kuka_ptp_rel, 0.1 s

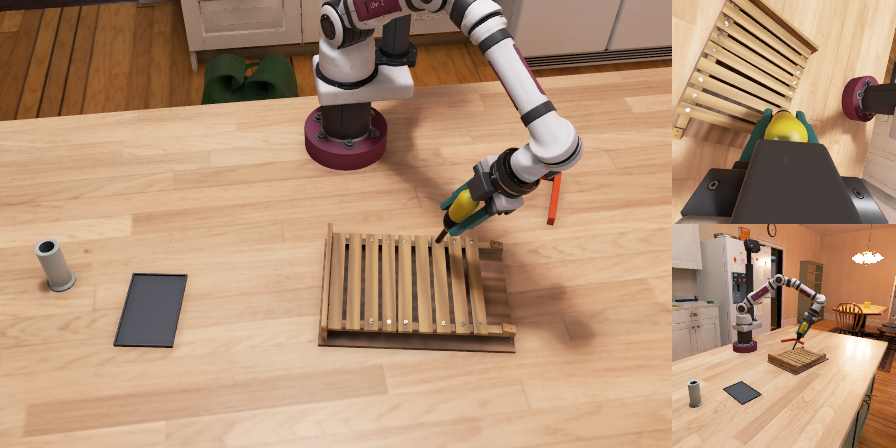R joints -26 47 73 -46 107 73, 371 120 149, -31 -40 -86, -91 -13 39, 34. Camera 1131 -171 995, -67 9 -74, 13 99 0

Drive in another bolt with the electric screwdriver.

PTP_REL {A1 0.06, A2 0.32, A3 -0.75, A4 -0.51, A5 1.06, A6 -0.74}
GRIP(24.0)
